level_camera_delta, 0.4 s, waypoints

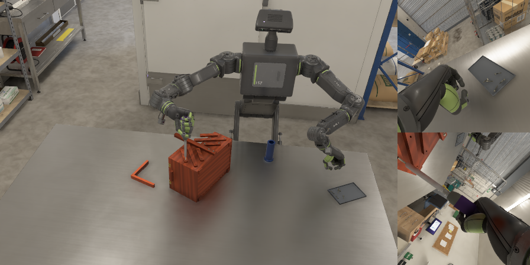R -38 950 1250, 10 14 -99, 99 10 11, 0, tips 35 63 102, 20 37 69, 5 36 69, -9 33 64, -21 38 55. L 645 1252 1389, 1 99 -10, -99 0 -11, 1, tips 18 -35 107, 19 -58 107, 6 -44 74, -10 -40 66, -21 -40 59. Base. Camera 2090, 1 60 80, 100 -1 0

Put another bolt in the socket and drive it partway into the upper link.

R500503501501500500500t499502499i501507489m500508490r499510488l500499499 L500500500t500500500i500500500m500500500r500500500l500500499 B500500500
